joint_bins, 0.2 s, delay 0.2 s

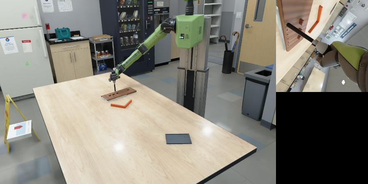R joints -14 51 46 59 -41, 408 -588 161, 90 -42 -6, 42 91 -4, 0, tips 35 64 102, 20 38 67, 6 37 67, -10 35 61. Torso joints 804. Base. Camera 1699 636 778, -75 -53 -40, -56 83 -4

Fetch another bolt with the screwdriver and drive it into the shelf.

128 128 128 128 128 0 128 128 128 128 128 129 128 128 128 128 128 128 128 128 128 128
